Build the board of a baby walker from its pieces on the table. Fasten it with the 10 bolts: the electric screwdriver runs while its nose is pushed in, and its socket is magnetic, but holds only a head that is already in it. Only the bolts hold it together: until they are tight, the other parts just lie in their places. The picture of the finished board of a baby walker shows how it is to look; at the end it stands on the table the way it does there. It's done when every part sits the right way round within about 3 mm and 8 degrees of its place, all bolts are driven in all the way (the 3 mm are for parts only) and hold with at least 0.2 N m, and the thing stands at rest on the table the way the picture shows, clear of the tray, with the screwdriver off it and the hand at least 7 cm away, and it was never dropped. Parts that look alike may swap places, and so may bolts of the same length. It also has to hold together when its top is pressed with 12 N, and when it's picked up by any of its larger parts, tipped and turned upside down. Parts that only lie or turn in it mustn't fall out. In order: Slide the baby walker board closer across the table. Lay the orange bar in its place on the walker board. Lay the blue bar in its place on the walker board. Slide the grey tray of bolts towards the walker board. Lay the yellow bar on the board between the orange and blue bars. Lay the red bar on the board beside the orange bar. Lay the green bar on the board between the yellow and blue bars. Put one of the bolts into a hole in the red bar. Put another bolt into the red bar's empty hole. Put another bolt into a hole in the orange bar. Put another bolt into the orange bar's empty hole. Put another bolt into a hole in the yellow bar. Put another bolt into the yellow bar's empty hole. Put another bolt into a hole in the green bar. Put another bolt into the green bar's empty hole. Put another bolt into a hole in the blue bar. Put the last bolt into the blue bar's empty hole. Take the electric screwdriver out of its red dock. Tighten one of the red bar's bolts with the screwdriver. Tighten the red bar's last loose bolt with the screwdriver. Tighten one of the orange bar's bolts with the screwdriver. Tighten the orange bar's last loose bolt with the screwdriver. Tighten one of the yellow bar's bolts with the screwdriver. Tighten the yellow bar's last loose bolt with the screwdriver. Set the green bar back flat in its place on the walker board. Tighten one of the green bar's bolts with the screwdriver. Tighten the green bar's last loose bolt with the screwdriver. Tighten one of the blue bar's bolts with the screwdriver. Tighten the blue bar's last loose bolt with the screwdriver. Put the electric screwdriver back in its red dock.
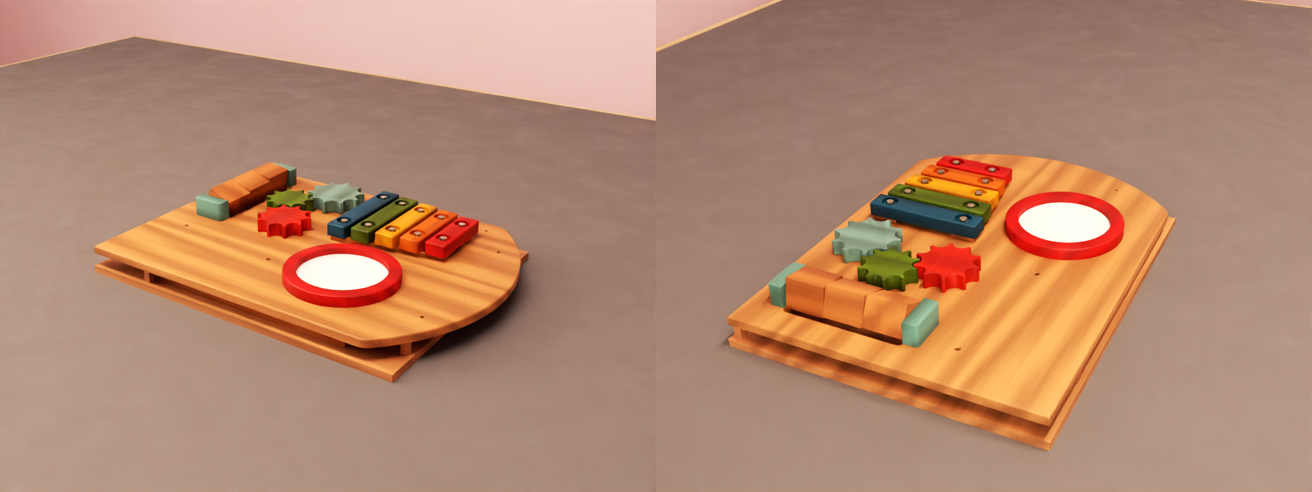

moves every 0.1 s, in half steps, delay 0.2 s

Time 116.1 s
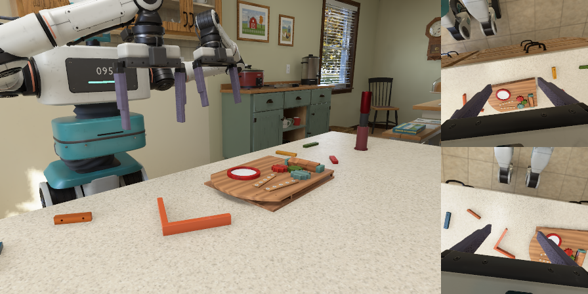C514 R461527412501600500577499564128e395487385 L500523479517597481577499564128e512487558

hold
hold
hold
hold
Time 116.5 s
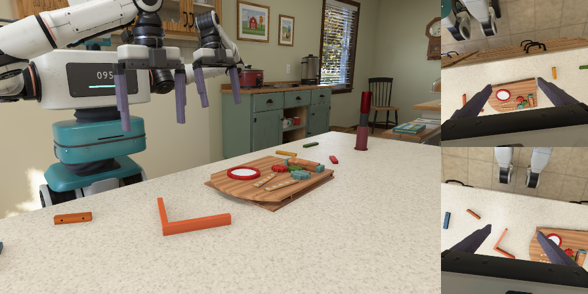C514 R461527412501600500577499564128e395487385 L500523479517597481577499564128e512487557

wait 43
R498500499500502500496 L501500498500498500500
R494504495500508500500e490490494 L508504494500492503500
R488508489500518500485e478480489 L520510486500484506500
R477514480500538500500e461468484 L541516472499468510500
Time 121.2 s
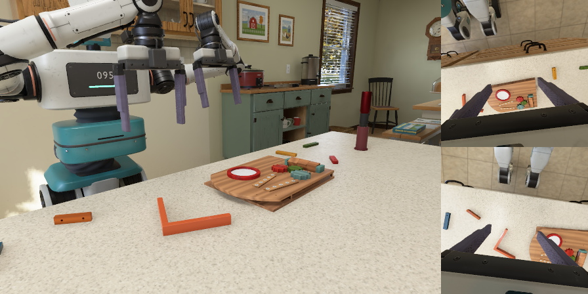C514 R460527412501600500578499562128e394486385 L501523479517597482575500566128e512486557

R467522471500554500472e446464479 L560520459498452514500
R457526465500566500500 L575526451498440514500
R451530459501572498487 L580530448498434514500
R452532458503574500500e440508471 L581530446501432514500
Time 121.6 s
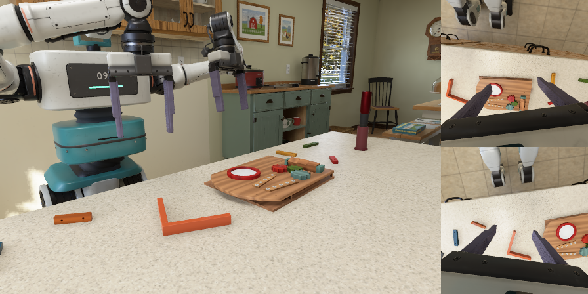C514 R452533405501600499598499522090e384480380 L515528469512598487543507590128e515486550

R455530458502576501486 L581530446501432514500
R456532459499576502500 L583530445501432511500
R455534460500574500487 L586528445502432510500e509490426
R455532458502574501500 L588528442502432510500
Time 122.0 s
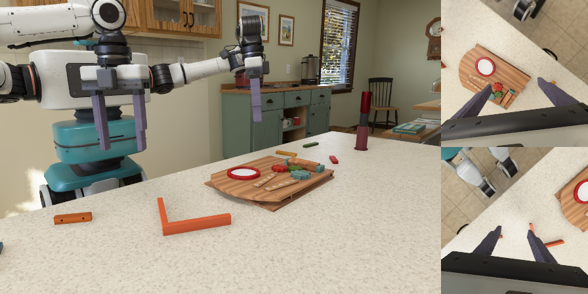C514 R443539396501600499596499472073e371483375 L531534459506600493498507600128e518485536

R454532455502576501486 L588528442503432508500
R455530458500574500500 L580530445505436507500
R452528461500572500488 L567528447505444504500
R455526463500570500500 L550536461504458501500
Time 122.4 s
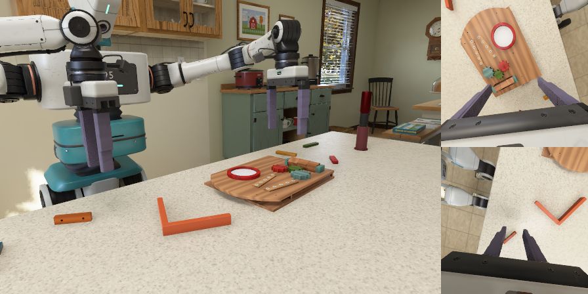C514 R431547386500600499560499420036e359486372 L551541445500600499445500584128e518484515

R460528467500566500496 L532544475503474500500
R470538476499550502500 L516538488498488499500
R483546486499530502500e483512498 L505526494
R492538493500514500500 L501512498
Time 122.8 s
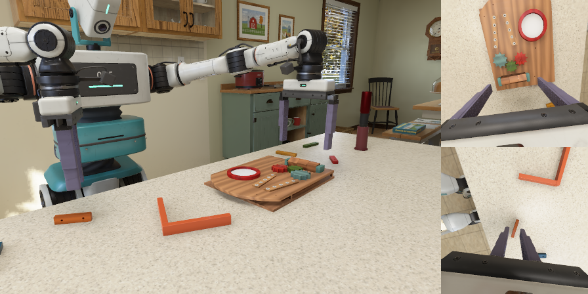C514 R424554379500600499521499402030e349489370 L557550440499600501432498573128e516488502

R495524496 L500504500
R498512499
hold
R502500501
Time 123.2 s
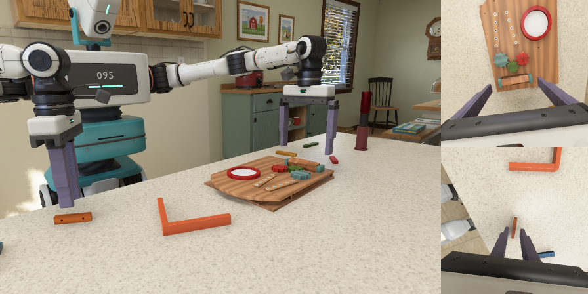C514 R423559379500600499517499401030e348491370 L557551440499600500432499573128e517489503

hold
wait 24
L500508500
L499518502
L499530504
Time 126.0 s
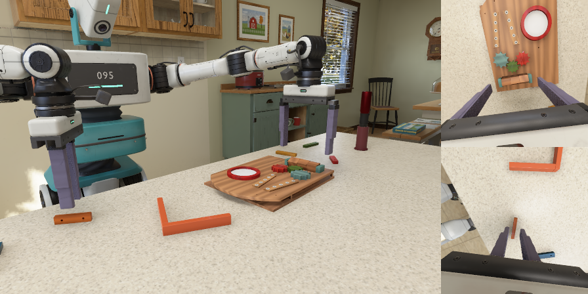C514 R423559379500600499517499402030e348491370 L557552440499600500432499573128e517489504

L498538506501498498500
L499542504
L500540500
L501528498
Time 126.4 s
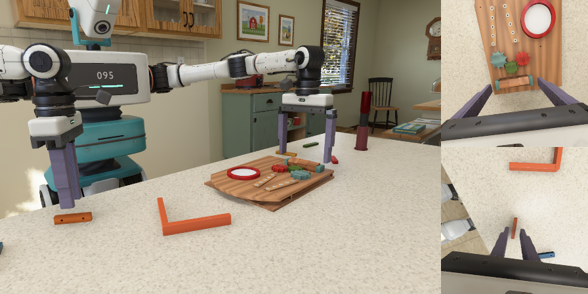C514 R423559379500600499517499402030e348491370 L556560441500600501431499573128e518492505

L501516498
hold
L500502500
L498500499500500500460
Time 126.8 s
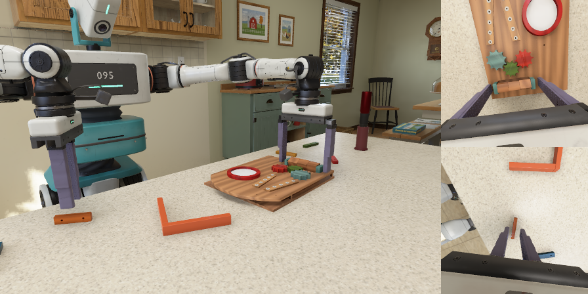C514 R423559379500600499517499402030e348491370 L557563441500600501431499573128e518494505

L500500500500500500460
L500500500500500500460
hold
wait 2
L499500502502500501460
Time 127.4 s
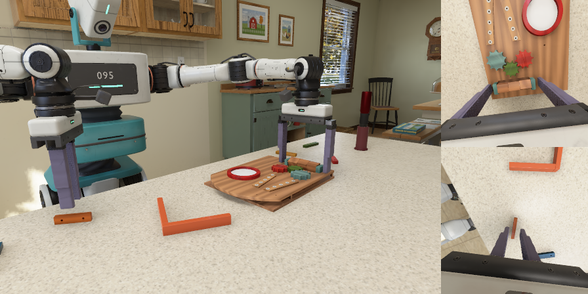C514 R423559379500600499517499402030e348491370 L557563441500600501431499573112e518494505

L500500500502500501490
L500500500500500500490
L500500500502500501490
hold
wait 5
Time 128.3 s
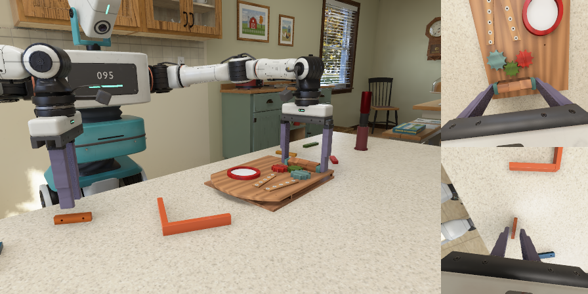C514 R423559379500600499517499402030e348491370 L557563441500600501432499573112e518494505

hold
hold
hold
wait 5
L496498505
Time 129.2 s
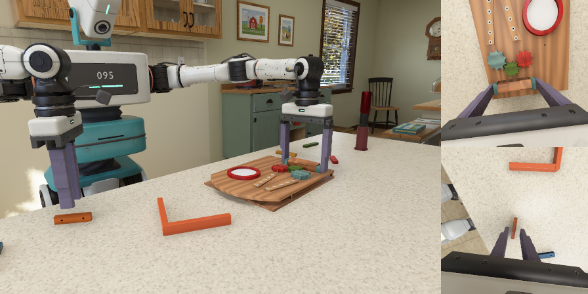C514 R423559379500600499517499402030e348491370 L557563441500600501432499573112e518494505

L491498511
L485498524e506490532
L480498535
L475498547500504503500
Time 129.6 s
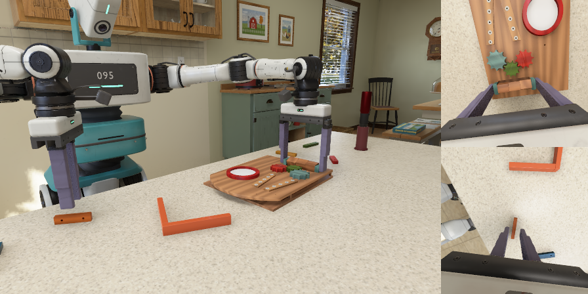C514 R423559379500600499517499402030e348491370 L555563444500600501430499571112e519493509

L472500553
L471500554
L471498549
L473498543
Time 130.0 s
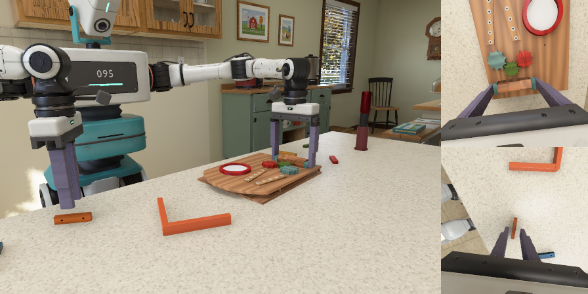C514 R423559379500600499517499402030e348490370 L549563455500600501430499571112e520493522

L478498534
L486496522
L491496513
hold
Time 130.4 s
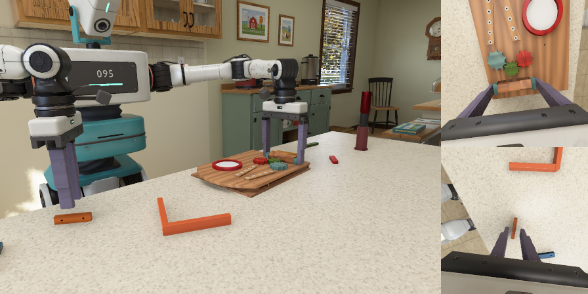C514 R423559379500600499517499402030e348490370 L545563461500600501431499572112e520493531

hold
hold
hold
hold
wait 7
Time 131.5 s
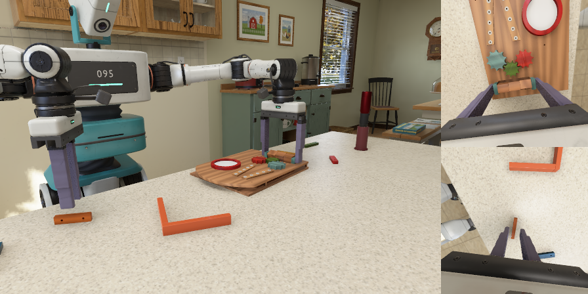C514 R423559379500600499517499402030e348490370 L545563461499600500431499573112e520493532

hold
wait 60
R498504499500500500503 L497498500500500500514
R498514499
R497526500500500500494 L500492500
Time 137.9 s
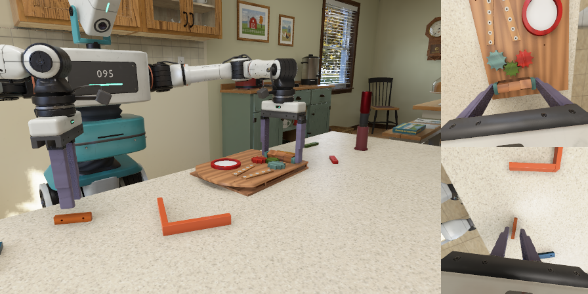C514 R423559379500600499517499402030e348490370 L545563461499600500432499573112e520493533

R497536500 L500484500
R498538499 L496468499500500503500
R500526500500502500500 L487446491495502509500
R500514500500502500476 L464440477483502520491
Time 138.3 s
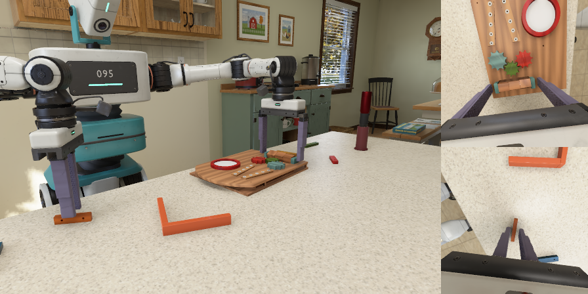C514 R422566378499600499517499402024e348493370 L544559461498600500432499573126e520492532

L432452456468502536500
L410464442459502549484
L403468434455502554500
L403466431453502554490
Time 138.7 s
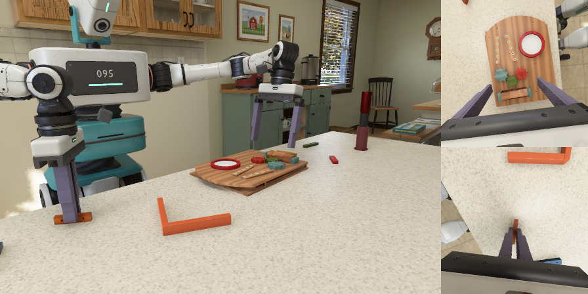C514 R422568379499600499517499401010e348494370 L531548453474594480433498575113e520493535

L406462428451502556500e498530517
L409458431451502556493
L412454436451502556500
L417456443453500554494
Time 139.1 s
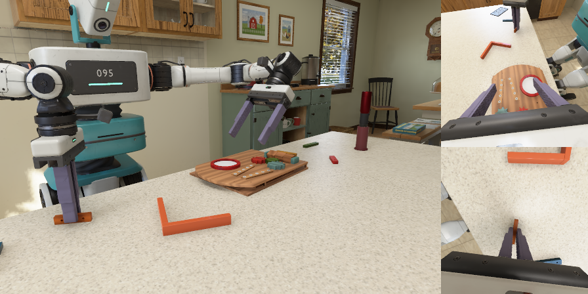C514 R422568379499600499517499401010e348494370 L508538436437559449436498577096e519500539

L421456447455500551500
L430460452460500545496
L445468460467498538500
L458476469476498527500e498530487
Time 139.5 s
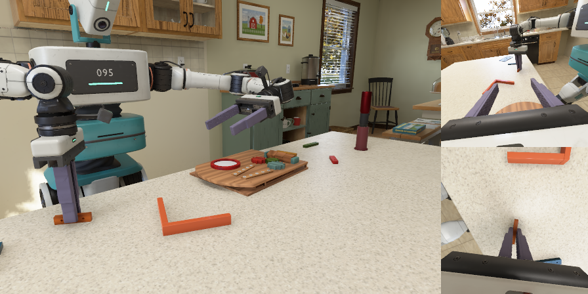C514 R422568379499600499517499401010e348494370 L493530426424520438437500578086e519510538

L473484479484500518500
L485492490491500511500
L495498496
L498500499500500500503
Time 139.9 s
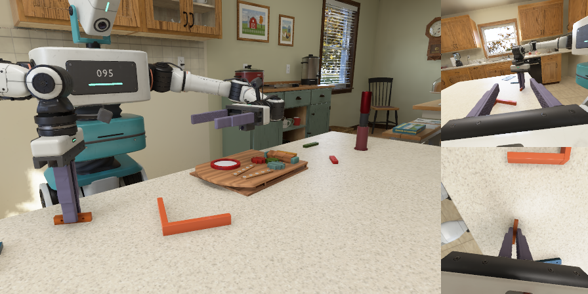C514 R422568379499600499517499401010e348494370 L487526421423500436436500577086e518515536

L500500500500500500500
hold
L500500500500500500496
hold
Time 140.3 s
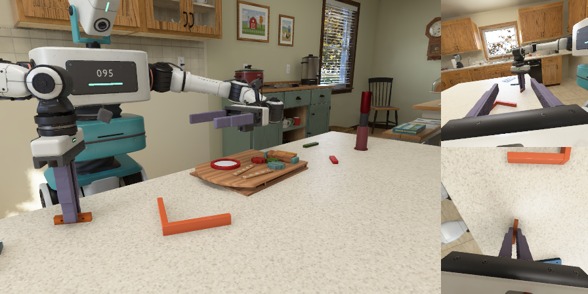C514 R422568379499600499517499401010e348494370 L487526421423500436436500577089e518515536

hold
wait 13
R500502500
R500492500
R502478501
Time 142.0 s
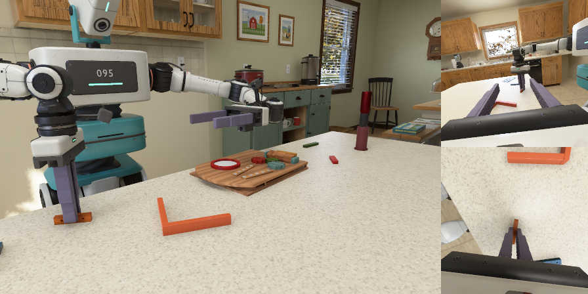C514 R422568379499600499517499401010e348494370 L487526421423500436436500577085e518515536

R502450501
R506426502500504500500
R525420508500520500500
R545424518502540501500
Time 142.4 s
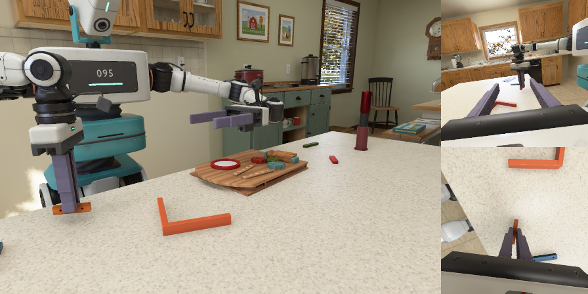C514 R423558379500600499515499401010e348490370 L487526421423500436436500577085e518515536

R560434526502556501500
R569440531500566500500e571456517
R570442532498572499500
R570442532498572499500 L498500499
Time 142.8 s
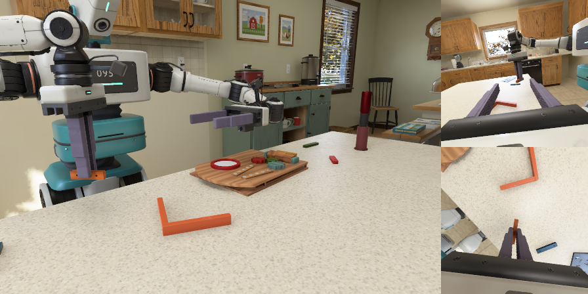C514 R437541385499600500469499405010e361482373 L487526421423500436436500577085e518515536

R572444536500566500500 L489500491
R572448542500558500500 L476500482
R570464548498542499500 L460500467
R564480548498528499500 L448500457
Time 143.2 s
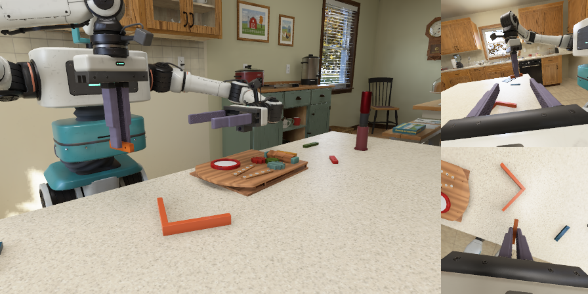C514 R452529394498600500429499429010e378473380 L483526418423500436436500577085e518516535

R555494543501514498500 L446500455e502504464
R545500537501504498500 L452502461
R529502525 L464502471
R518500513 L479502484
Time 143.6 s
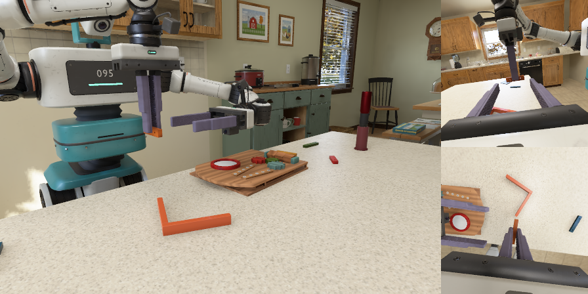C514 R464528403498600500423499436010e391471387 L472526409423500437437501577085e518517528

R509500505 L492502493
hold
hold
L500500500
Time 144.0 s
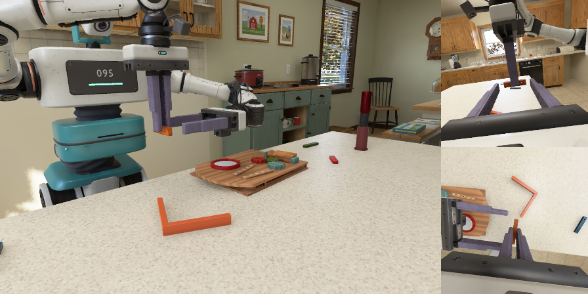C514 R465528404499600500423499436010e393471389 L470526408423500436436500577085e518518526

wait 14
L500500500500500500496
L495500496
L491502492500500500494
L484502488500502500504
L481500486
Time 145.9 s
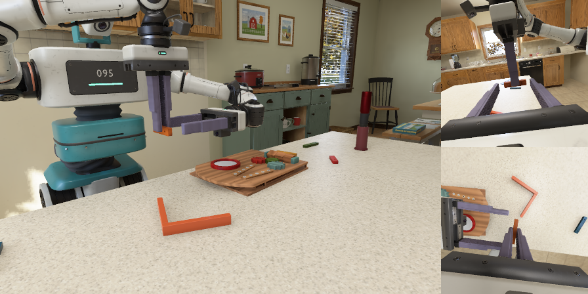C514 R465528404499600500423499436010e393471389 L469526407423500436436500577079e518518525

L484500488
L488502492
hold
hold
